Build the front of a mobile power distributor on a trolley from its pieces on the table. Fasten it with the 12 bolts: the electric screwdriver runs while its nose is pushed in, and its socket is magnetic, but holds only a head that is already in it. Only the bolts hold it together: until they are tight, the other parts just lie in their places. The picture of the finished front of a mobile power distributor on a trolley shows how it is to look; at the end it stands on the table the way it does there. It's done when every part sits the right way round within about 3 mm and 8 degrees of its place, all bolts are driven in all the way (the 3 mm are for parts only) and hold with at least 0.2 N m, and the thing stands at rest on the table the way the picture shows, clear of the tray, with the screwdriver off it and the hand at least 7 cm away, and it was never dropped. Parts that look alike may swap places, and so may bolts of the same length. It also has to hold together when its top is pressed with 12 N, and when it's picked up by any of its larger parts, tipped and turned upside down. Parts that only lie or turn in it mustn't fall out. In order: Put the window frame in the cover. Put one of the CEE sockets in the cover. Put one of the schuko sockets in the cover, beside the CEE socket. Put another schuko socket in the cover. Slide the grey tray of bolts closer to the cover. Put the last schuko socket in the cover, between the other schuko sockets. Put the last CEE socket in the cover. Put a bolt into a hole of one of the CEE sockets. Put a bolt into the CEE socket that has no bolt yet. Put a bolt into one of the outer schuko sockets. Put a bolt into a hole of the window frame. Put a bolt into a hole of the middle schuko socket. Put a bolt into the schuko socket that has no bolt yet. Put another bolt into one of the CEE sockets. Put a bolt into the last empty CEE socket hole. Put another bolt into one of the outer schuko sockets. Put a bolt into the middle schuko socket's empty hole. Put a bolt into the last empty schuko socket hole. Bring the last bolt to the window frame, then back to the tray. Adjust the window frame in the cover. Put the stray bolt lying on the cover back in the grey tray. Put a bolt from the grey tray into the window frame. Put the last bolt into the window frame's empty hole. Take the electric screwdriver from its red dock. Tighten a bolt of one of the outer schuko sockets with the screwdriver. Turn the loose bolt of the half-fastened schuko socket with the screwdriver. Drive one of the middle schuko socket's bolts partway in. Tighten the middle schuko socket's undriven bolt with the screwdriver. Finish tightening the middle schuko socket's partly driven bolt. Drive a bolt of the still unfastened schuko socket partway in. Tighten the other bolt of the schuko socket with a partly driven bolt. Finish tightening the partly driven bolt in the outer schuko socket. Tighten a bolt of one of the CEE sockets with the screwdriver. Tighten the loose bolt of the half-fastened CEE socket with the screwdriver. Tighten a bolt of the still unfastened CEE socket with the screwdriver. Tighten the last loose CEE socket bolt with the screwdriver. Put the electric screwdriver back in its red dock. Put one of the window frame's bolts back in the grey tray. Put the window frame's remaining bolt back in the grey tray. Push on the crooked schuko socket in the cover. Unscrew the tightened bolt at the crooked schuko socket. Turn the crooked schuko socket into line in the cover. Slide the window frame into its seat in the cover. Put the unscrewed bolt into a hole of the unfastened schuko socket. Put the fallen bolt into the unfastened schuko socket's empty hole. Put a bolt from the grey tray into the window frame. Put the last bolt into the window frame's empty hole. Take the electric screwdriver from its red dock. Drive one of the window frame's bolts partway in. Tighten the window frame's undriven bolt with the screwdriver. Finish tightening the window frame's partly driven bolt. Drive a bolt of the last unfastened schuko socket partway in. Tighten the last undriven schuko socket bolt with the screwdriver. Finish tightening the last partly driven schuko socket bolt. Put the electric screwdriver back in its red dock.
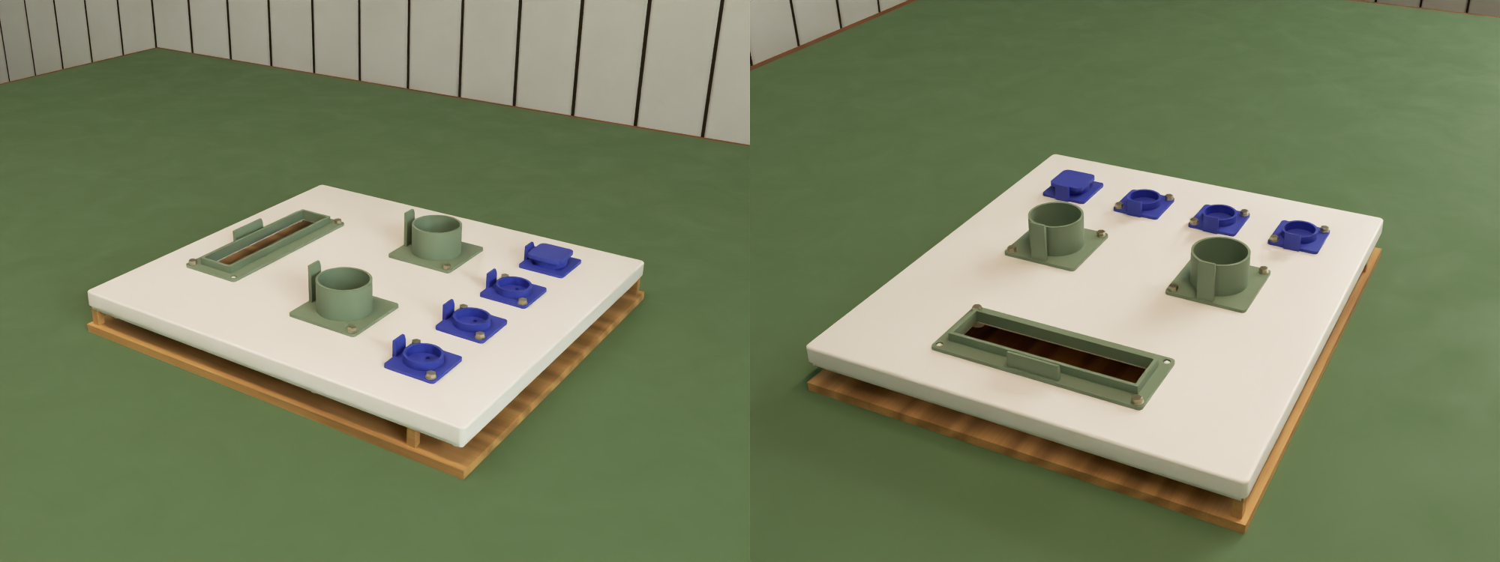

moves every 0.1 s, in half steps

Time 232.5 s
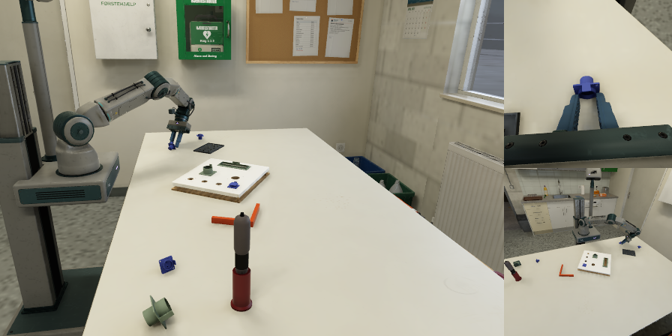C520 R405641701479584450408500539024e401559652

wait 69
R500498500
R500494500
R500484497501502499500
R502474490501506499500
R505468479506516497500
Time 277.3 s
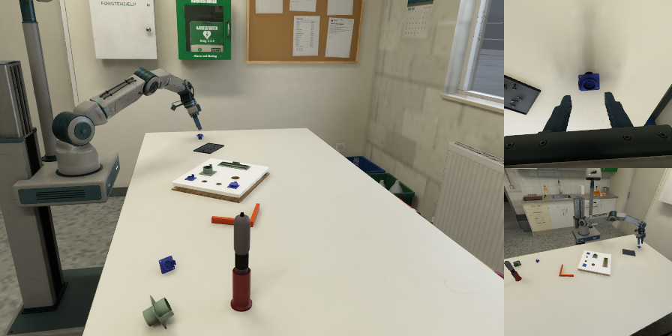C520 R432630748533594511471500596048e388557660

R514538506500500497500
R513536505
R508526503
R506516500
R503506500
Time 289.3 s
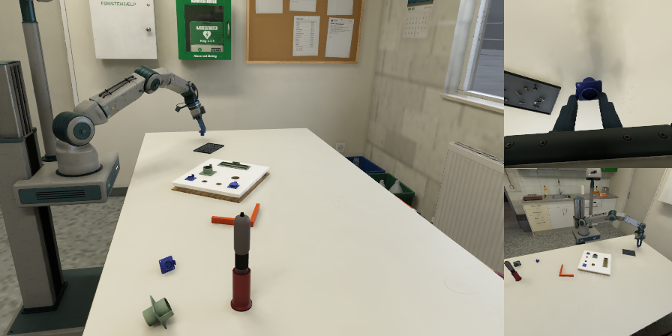C520 R440629737536593502496499600030e391553657

R546476400499560501500
R544480394499562501500
R541482394500562500500
R538484394500562500500
R538488394499564501500
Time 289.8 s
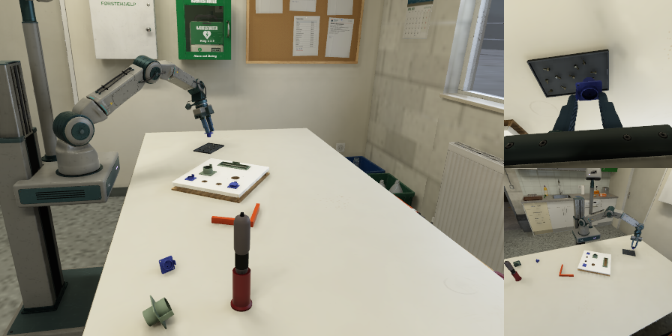C520 R451625711531594484549499587030e395542647

R537488392499564501500
R535490391497564500500
R531490392499564499500
R530490394500562500500
R530492394500562500500
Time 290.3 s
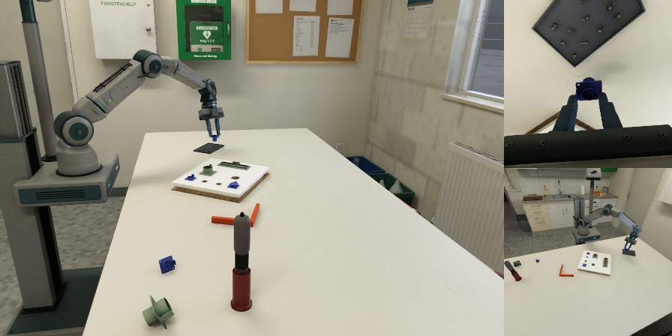C520 R460622683517594469589499546030e399535637

R527492391499564501500
R520494392499564501500
R518494393500564500500
R518494393500564500500
R518496393500566500500
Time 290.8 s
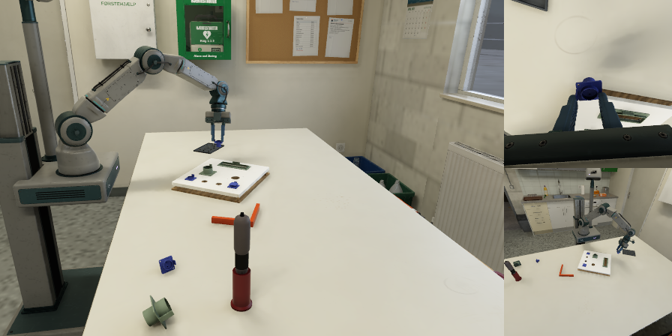C520 R466621655497593465599499490030e403531626

R518496393500566500500
R514498394500564500500
R514500394501564501500
R513498393500566500500
R513498393499568501500
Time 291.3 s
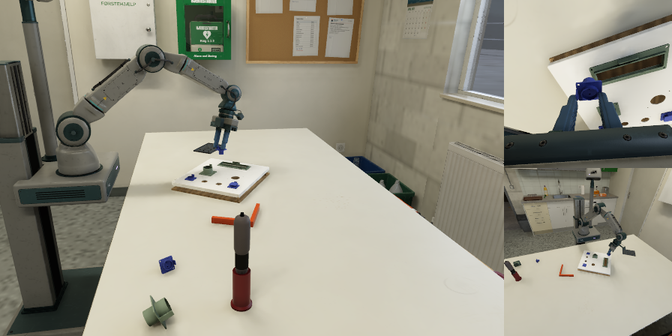C520 R470620630480594471580499440030e408528613

R511498394499566501500
R513500393500566500500
R510502393500568500500
R508504394500568500500
R504508395500568500500
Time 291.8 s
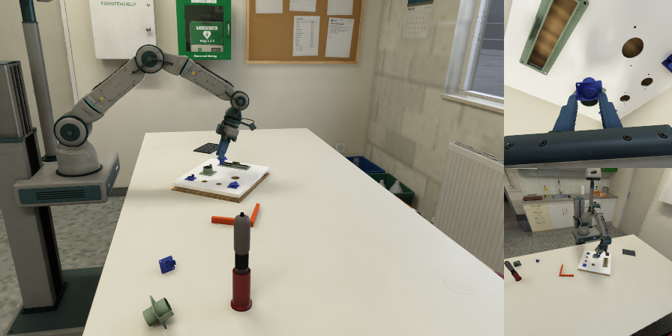C520 R473621599466593490525499403030e412528599

R501510395500568500500
R500514400500568500500
R501518407500564500500
R502520422500554500500
R502520441500540500500
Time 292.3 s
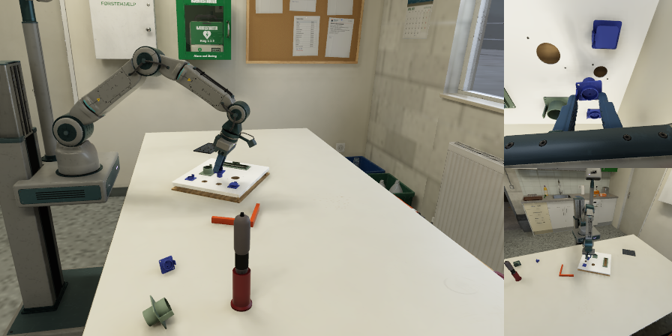C520 R473625575465593510471500404030e415529585

R503518462499526499500
R502514482499512499500
R500508494500504500500
R500504500
hold
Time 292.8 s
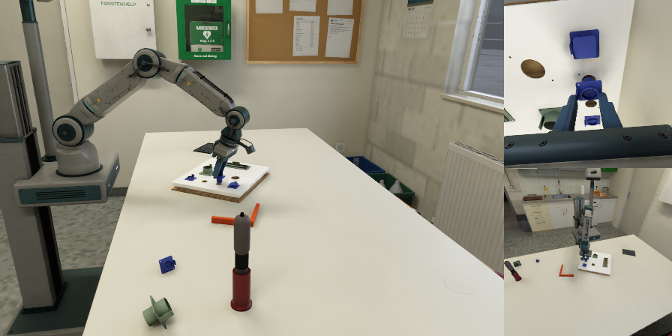C520 R473628572467593513462499407030e416531582

hold
hold
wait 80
R499504501
R496506501500502500500
R496508501
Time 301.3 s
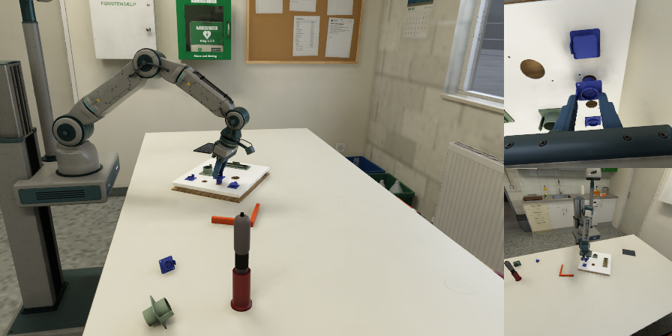C520 R473628572467593513462499407030e416531582

R497508500
R500508500
R500506500
hold
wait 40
R500502500
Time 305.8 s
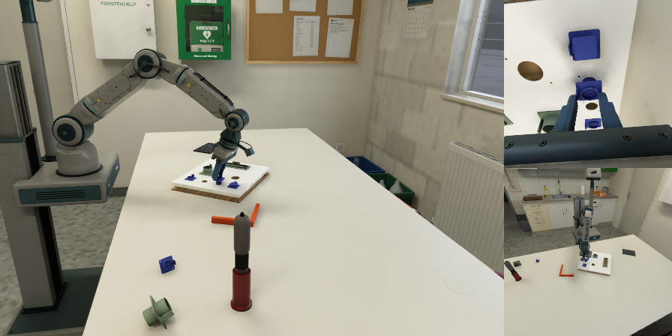C520 R472630572467593513462499408030e416531582

R500506500
R499512501
R497516500
R497518500
R499514499
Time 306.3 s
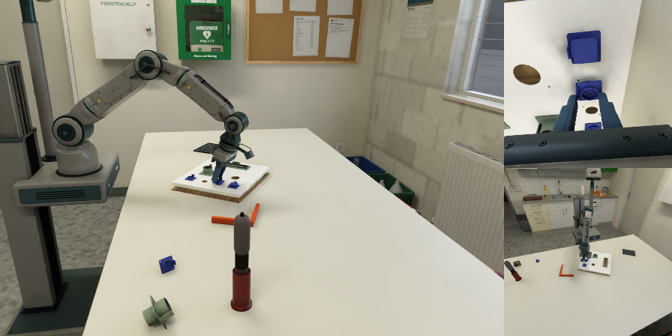C520 R472633572467593513462499408030e417532582

R500510500
R501506499
hold
R500502500
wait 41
R501500501
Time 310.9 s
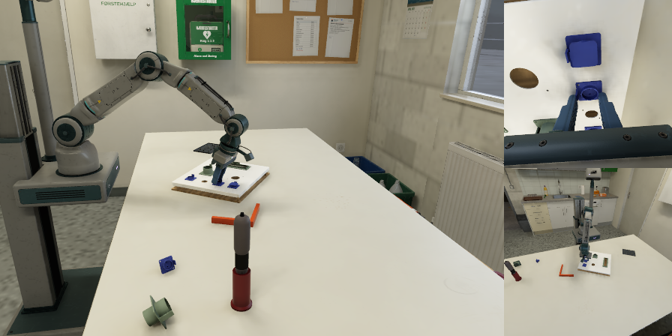C520 R472635572467593513462499408030e418533582

R503500500
hold
hold
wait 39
R500500500500500500515
R500500500500500500513
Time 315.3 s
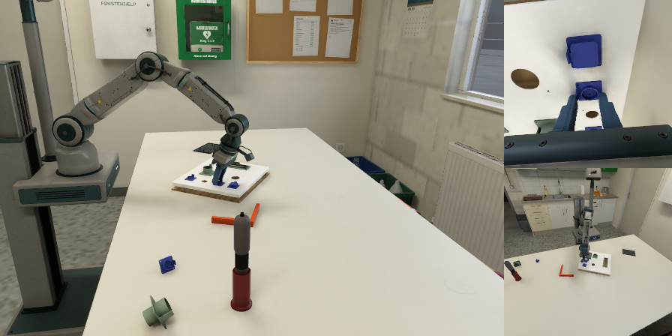C520 R473635572467593513462499408035e418533582

hold
hold
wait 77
R500494500
R500482500e501484499
R500468500e501466499
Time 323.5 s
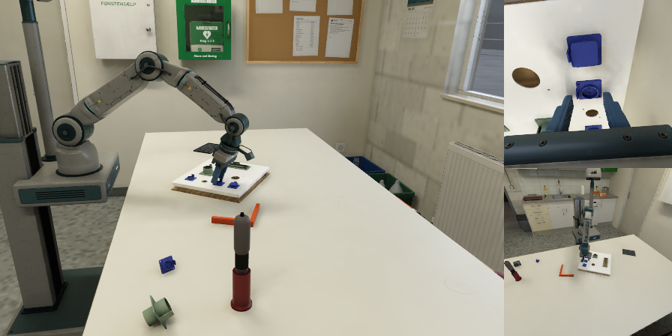C520 R473633572467593513462499408043e418532582

R500454500e501452499
R499446499e503444500
R500436500e503436500
R500434500e503430500
R500436500e506428500
